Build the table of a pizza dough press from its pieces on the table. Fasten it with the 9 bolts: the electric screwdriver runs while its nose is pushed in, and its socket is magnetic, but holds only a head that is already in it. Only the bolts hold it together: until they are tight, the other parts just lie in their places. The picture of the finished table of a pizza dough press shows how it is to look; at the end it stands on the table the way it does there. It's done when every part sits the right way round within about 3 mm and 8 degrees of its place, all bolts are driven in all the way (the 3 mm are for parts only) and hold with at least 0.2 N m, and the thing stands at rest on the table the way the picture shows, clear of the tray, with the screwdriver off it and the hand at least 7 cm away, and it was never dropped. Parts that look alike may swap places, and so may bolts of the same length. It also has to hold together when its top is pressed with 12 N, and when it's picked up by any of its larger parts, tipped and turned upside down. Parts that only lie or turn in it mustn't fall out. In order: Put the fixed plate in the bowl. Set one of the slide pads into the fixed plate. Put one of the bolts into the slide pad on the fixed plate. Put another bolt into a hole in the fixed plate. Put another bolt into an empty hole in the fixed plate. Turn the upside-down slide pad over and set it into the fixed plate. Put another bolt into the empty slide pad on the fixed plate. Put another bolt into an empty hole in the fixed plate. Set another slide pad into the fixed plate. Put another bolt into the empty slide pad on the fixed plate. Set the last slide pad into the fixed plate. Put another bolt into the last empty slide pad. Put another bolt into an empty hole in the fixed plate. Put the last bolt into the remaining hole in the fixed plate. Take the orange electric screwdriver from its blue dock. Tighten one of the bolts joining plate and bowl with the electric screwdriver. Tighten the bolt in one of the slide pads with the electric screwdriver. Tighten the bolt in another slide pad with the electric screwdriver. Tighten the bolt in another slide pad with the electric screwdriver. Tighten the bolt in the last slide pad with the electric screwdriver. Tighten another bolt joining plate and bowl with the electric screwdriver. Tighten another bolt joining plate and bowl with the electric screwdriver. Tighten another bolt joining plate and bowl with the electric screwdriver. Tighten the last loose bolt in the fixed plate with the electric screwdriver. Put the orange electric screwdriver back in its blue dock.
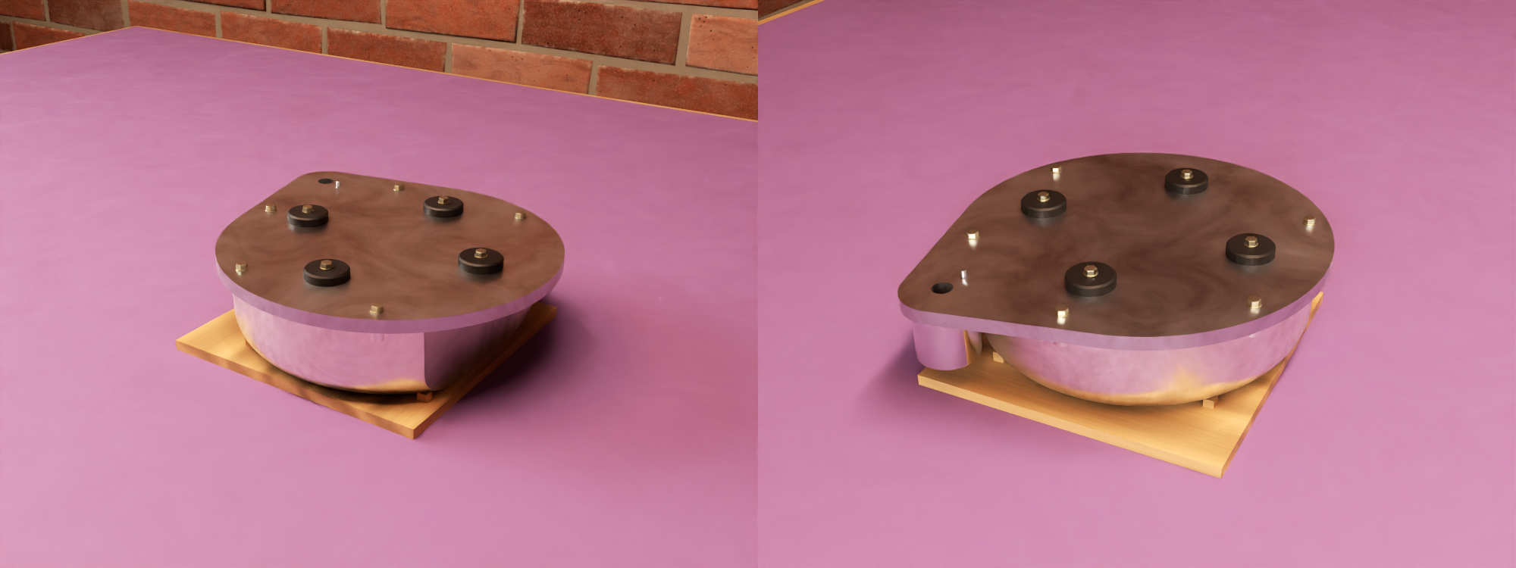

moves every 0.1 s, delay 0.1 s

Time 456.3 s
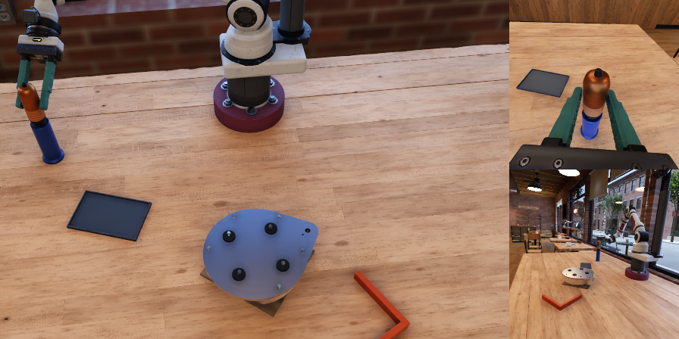C551 R387704455493550414400500508036

R500500500500500500490
R500500500500500500490
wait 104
R500495500
R500489500
R499477500
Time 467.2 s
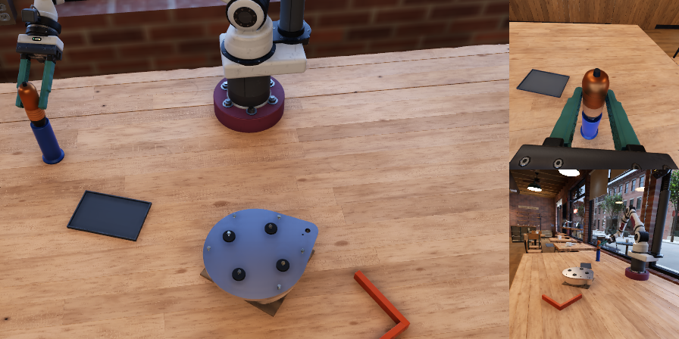C551 R387703455493550414400500508036

R499467500
R500461500
R501461500
R503462498500499500500
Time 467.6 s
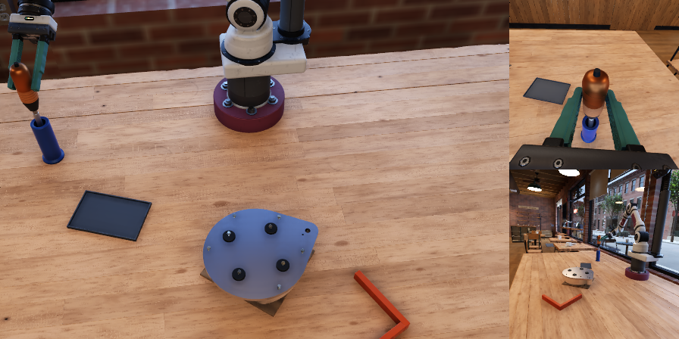C551 R387690455492550414400500508036

R504464495499498500500
R512473490499495500500
R522483484499491500500
R533491477499488500500
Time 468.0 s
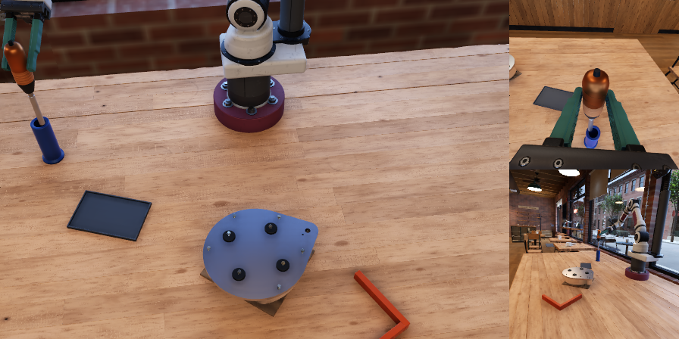C551 R392676451498550414400500502036

R542496472500486500500
R547499472500486499500
R549501473500486499500
R550501474499486499500
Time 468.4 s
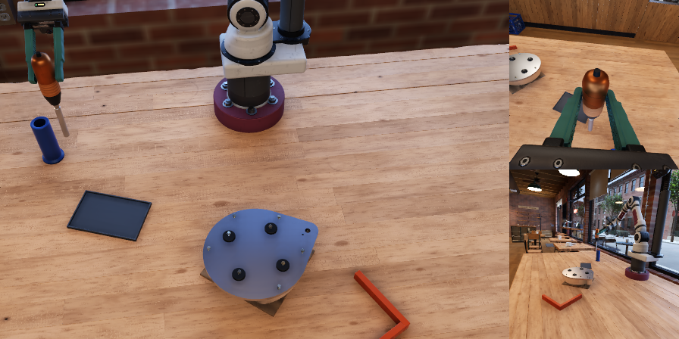C551 R411676440515551415401500483036

R551500476499485500500
R552500477499485500500
R552500478500485500500
R552501479500485499500
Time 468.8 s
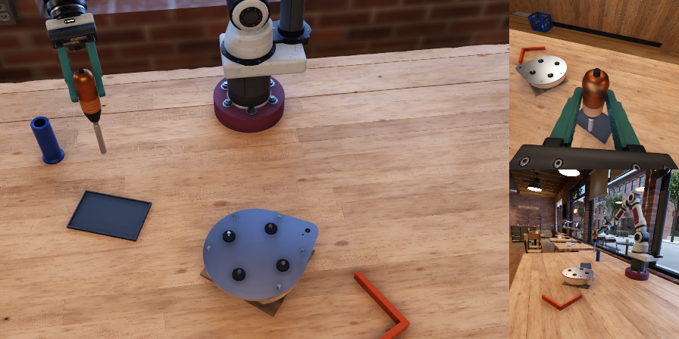C551 R432676430531550419407499463036

R552501480500485499500
R552500481499485500500
R552499483499485500500
R553499484499484499500
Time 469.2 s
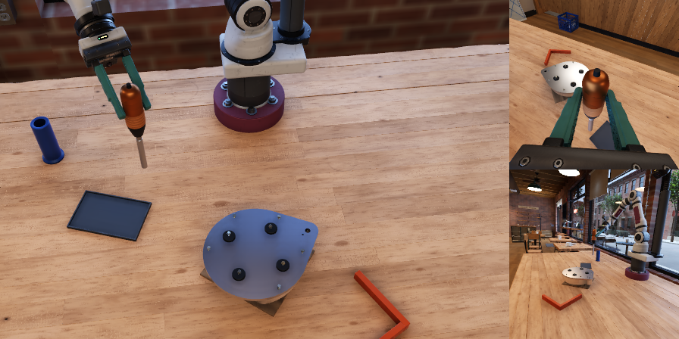C551 R454676421547550428417499445036

R553500484500484499500
R553501485500484500500
R553502486499484500500
R552501487499485499500
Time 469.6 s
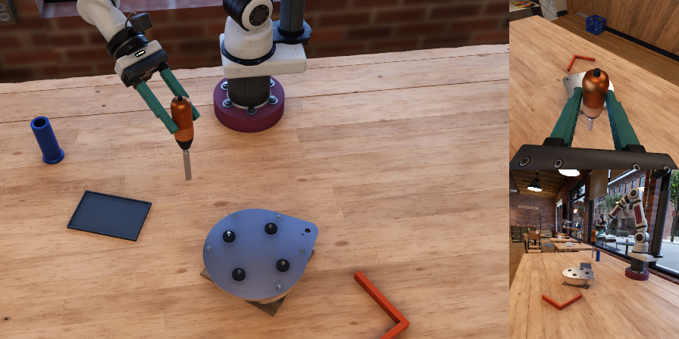C551 R476677415563551441431499427036

R551501488499485499500
R552501488499485499500
R552501487500484499500
R551504488500483500500
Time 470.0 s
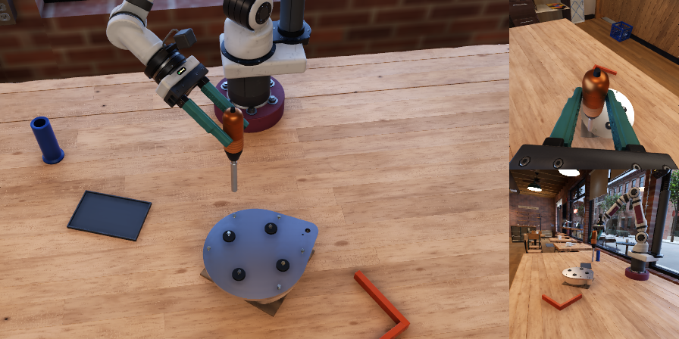C551 R498677409574550456449500414035

R549507490499483500500
R539512493499486499500
R527516497499490499500
R514515499500495499500
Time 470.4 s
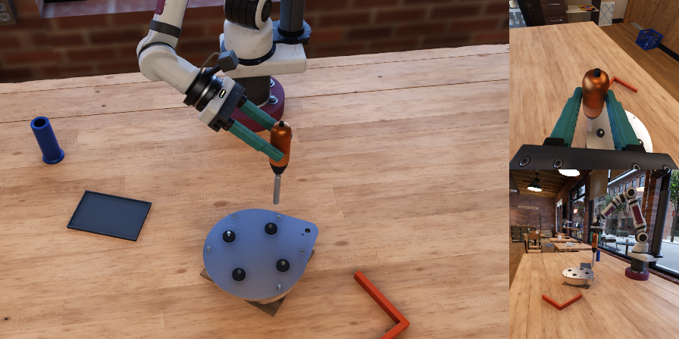C551 R515682406582550472468499405035

R505512500
R500507501
hold
hold
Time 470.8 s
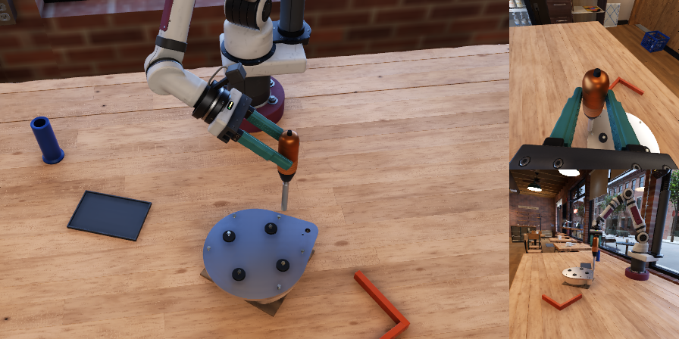C551 R516685406582550473469500405035

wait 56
R499500499
R496503496
R494505494
R494504495
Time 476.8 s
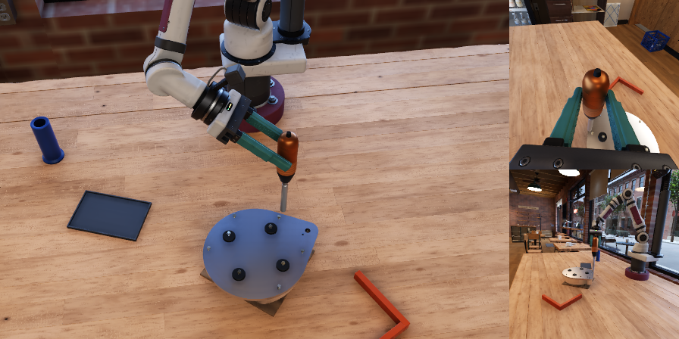C551 R515686405583550473469500405035

R496502497
R498501499
R500501500
R500501500
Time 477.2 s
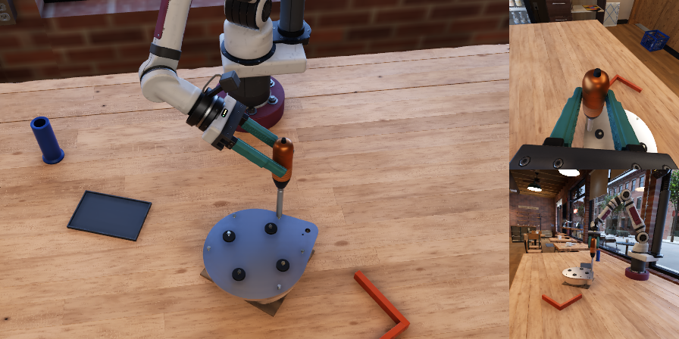C551 R514688404582550473469500405035

R500501500
R500501501
R500502501
hold
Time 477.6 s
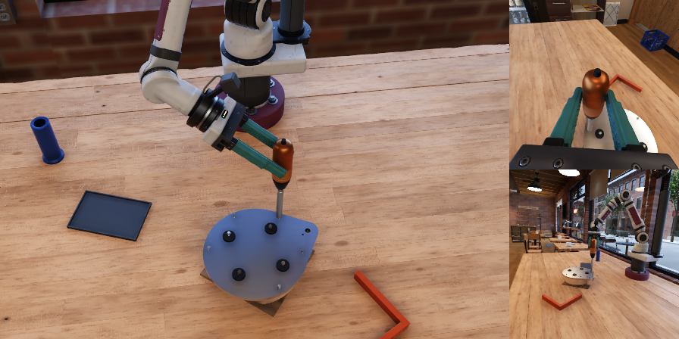C551 R514688404582550473469500405035

R500501500
R500501500
R500502500
hold
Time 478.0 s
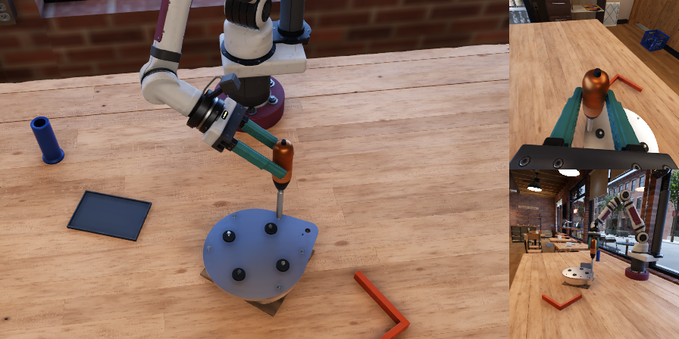C551 R514689404583549473469500405035

R500501500
hold
hold
hold
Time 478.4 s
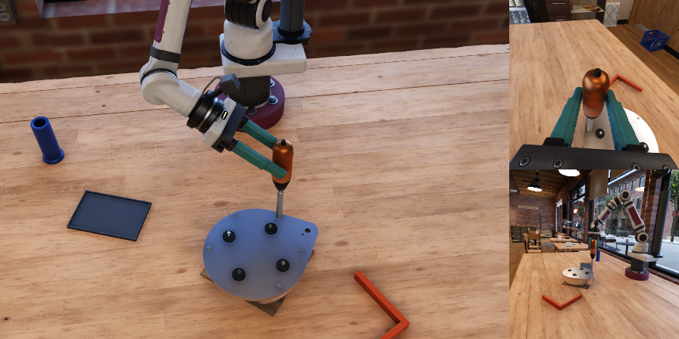C551 R514689404583550473469500405035

hold
hold
R500501500
R500504500
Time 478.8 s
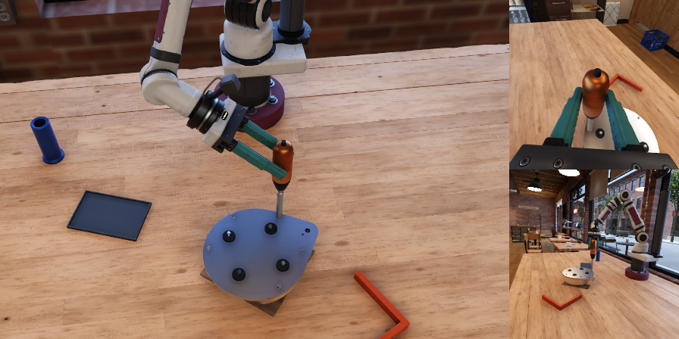C551 R514689404583550473469500405035

R500505500
hold
R500503500
hold
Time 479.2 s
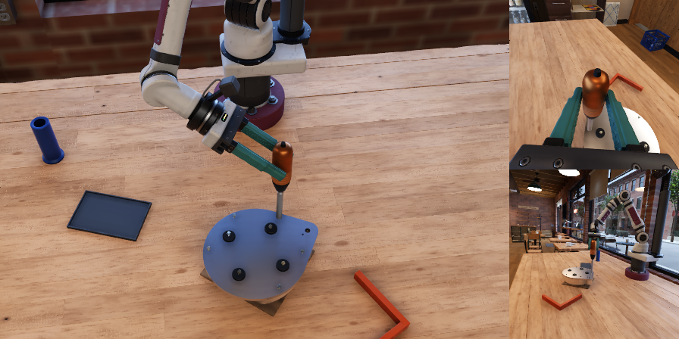C551 R514690404583549473469500405035

R500503500
hold
R500503500
R501504500
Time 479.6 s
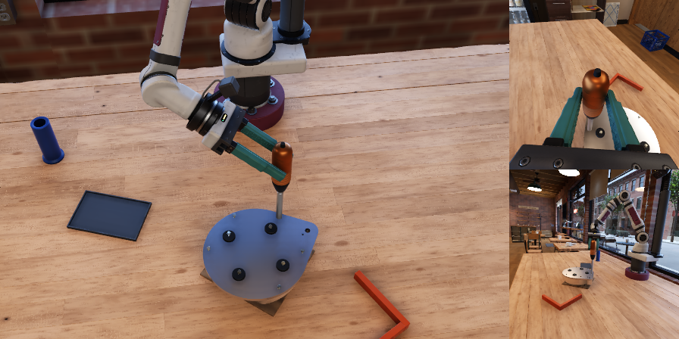C551 R514690404583549473469500405035

hold
hold
hold
hold
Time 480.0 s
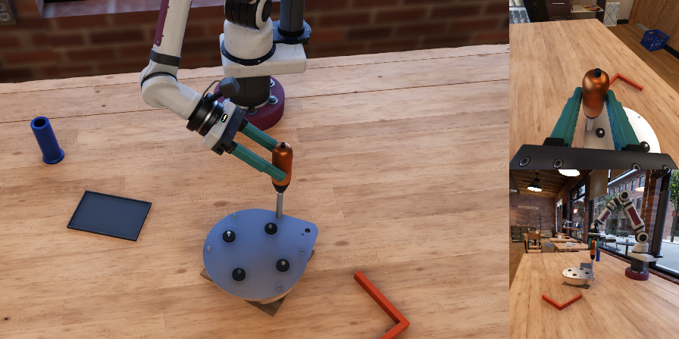C551 R514690404583549473469500405035

hold
hold
R500504500
hold
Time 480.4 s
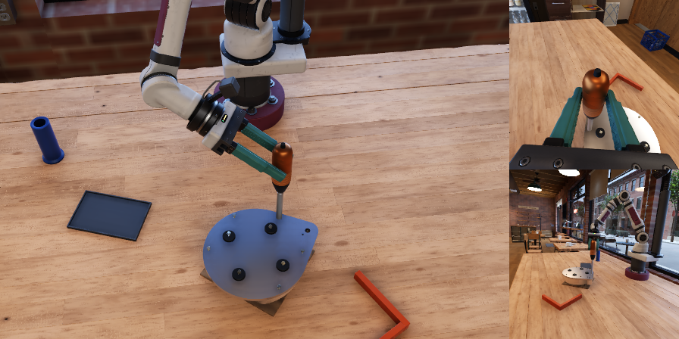C551 R514691404583549473469500405035

hold
hold
hold
hold
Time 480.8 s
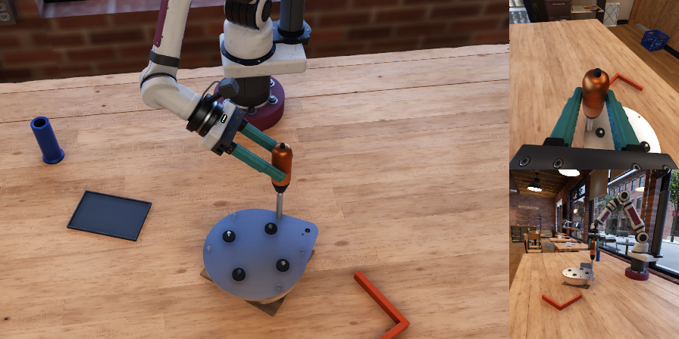C551 R514691404583549473469500405035

hold
R501504500
hold
hold
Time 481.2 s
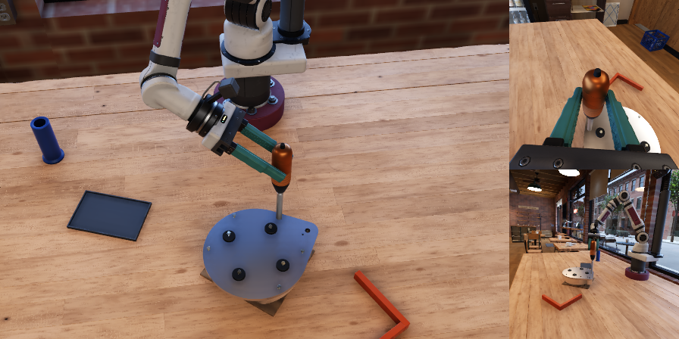C551 R514691404583549473469500405035

hold
hold
hold
R500504501
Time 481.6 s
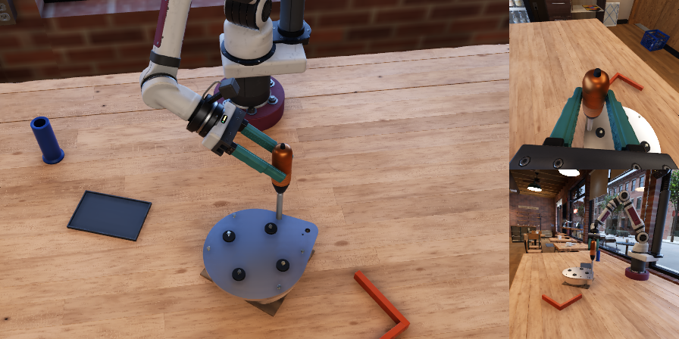C551 R514691404583549473469500405035

hold
R501504500
R501504500
hold
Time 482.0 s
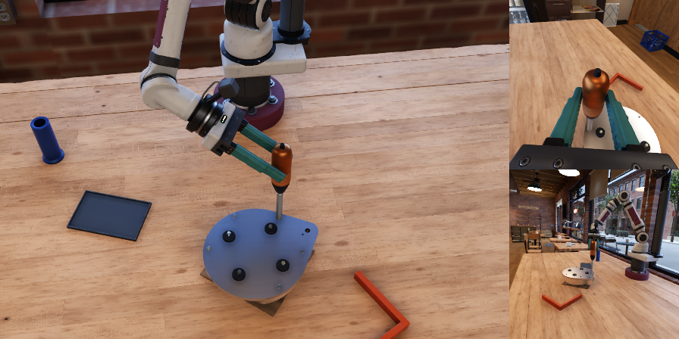C551 R514691404583549473469500405035

hold
hold
R501504500
hold
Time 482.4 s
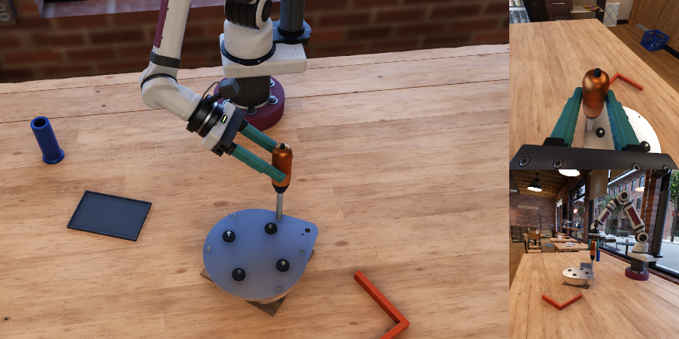C551 R514691404583549473469500405035

hold
hold
hold
R500504500
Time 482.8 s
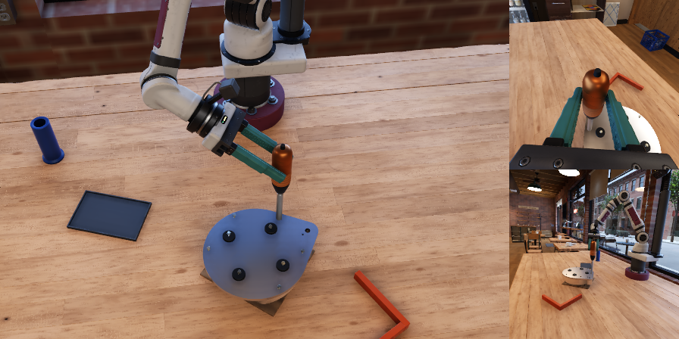C551 R514691404583549473469500405035

hold
hold
R501504501
hold
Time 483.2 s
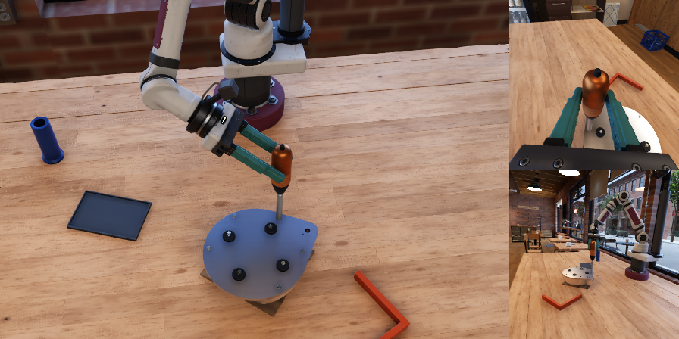C551 R514691404583549473469500405035

hold
R501504500500500501500
hold
hold
